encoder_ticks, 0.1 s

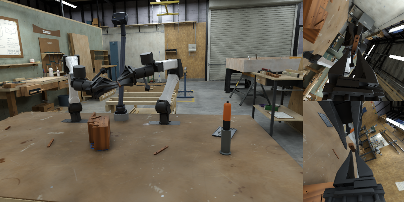R joints 36 11 109 -20 44 106, 350 103 284, 12 99 -11, 40 5 92, 9. L joints 23 -42 134 10 54 -75, 327 113 294, 49 -86 -16, 40 6 91, 25. Camera 1331 450 419, -96 -17 -21, -17 99 -3
2461,2168,3284,1820,2544,3257,9,2312,1569,3574,2156,2659,1197,25

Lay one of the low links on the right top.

2461,2168,3284,1833,2544,3236,0,2309,1565,3574,2163,2651,1197,25
